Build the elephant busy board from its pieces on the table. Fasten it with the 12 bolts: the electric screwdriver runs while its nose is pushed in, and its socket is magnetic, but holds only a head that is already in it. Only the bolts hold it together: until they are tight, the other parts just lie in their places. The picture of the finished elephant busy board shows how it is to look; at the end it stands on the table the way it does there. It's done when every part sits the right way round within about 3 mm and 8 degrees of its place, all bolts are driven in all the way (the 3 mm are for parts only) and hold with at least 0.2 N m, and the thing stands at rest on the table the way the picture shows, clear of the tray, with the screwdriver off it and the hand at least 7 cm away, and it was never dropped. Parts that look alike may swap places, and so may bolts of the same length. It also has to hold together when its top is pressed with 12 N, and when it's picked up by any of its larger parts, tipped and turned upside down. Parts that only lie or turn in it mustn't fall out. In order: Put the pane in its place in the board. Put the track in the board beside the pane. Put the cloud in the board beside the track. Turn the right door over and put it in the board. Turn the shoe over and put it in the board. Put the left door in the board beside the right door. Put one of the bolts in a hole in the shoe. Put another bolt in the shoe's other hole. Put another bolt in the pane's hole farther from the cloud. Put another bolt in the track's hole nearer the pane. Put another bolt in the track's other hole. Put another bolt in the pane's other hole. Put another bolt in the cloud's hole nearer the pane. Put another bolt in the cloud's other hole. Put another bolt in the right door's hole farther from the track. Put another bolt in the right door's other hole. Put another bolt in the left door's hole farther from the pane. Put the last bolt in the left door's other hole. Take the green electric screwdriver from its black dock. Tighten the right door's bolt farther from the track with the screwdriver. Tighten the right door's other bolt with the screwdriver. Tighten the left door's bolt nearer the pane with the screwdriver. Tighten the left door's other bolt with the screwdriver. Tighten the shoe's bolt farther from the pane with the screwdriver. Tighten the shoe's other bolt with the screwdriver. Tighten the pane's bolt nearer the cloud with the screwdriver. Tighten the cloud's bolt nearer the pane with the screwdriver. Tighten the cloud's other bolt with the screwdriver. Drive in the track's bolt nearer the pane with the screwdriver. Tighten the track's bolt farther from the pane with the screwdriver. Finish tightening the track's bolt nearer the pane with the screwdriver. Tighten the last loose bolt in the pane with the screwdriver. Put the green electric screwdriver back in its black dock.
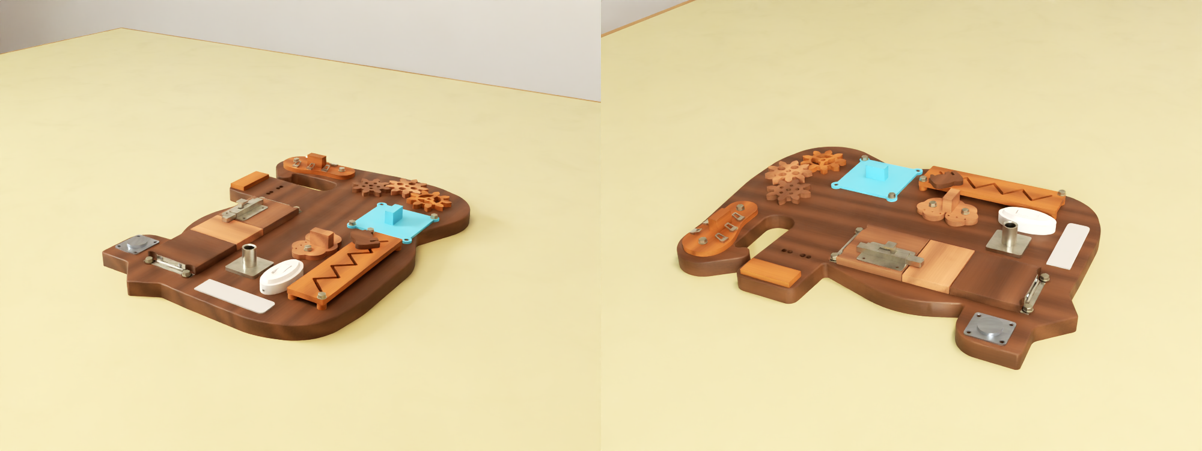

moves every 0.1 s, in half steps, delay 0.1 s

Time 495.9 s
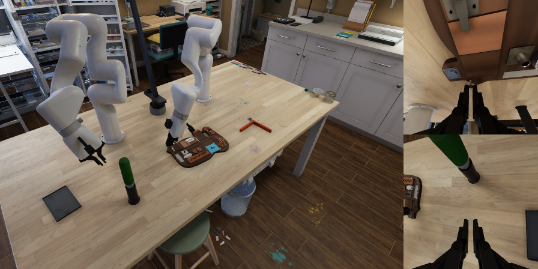C539 R394670413544589490423532445008e376566512 L458694473464592483543500410006e494576565

R420522470538596504500
R425522469536596503500 L500502500
R430524470534596502500
R432524469533596500500
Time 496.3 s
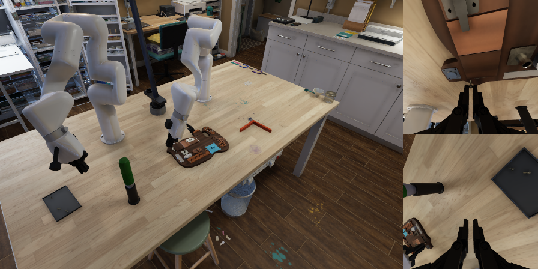C539 R378674407534593487408536515008e378564503 L458694473464592483543500410006e494577564

R436526472531596499500
R437526473530598498500
R441528474530598498500
R443530475528596497500
